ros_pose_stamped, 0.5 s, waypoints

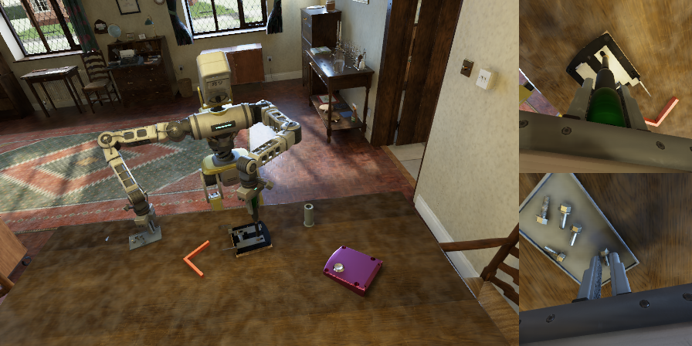R 251 -454 25, 0 0 -100, -94 34 0, 13. L 510 12 209, 1 0 -100, 58 -82 0, 35. Base. Camera 1386 -146 987, -80 18 -57, 29 95 -11
right_pose: {position: {x: 0.2510, y: -0.4536, z: 0.0253}, orientation: {x: 0.576, y: -0.817, z: -0.002, w: 0.001}}
right_gripper: {position: 0.0130}
left_pose: {position: {x: 0.5097, y: 0.0120, z: 0.2092}, orientation: {x: -0.953, y: -0.304, z: -0.006, w: 0.000}}
left_gripper: {position: 0.0346}
base: {forward: 0.0000, left: 0.0000, turn_left: 0.000}

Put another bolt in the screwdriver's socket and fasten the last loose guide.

right_pose: {position: {x: 0.2508, y: -0.4527, z: 0.0169}, orientation: {x: 0.576, y: -0.817, z: -0.002, w: 0.000}}
left_pose: {position: {x: 0.5077, y: 0.0099, z: 0.2292}, orientation: {x: -0.953, y: -0.303, z: -0.007, w: 0.001}}
left_gripper: {position: 0.0004}
